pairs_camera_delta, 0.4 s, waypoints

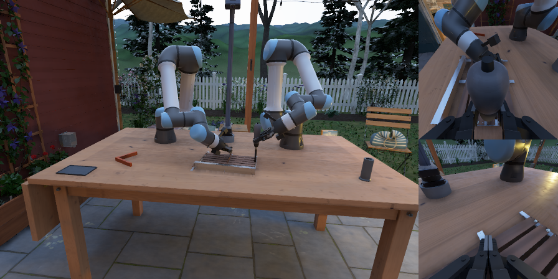R 109 60 1300, 59 33 74, 72 20 -67, 0. L 247 -2 1190, -80 49 35, 24 -27 93, 29. Camera 470, 1 -96 -28

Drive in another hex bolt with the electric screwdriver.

R: position x=+0 y=+3 z=+2 rotation rx=-0.1 ry=-0.1 rz=+0.4 grip=+1 | L: position x=-6 y=-13 z=+7 rotation rx=-0.4 ry=+0.7 rz=-2.6 grip=-29
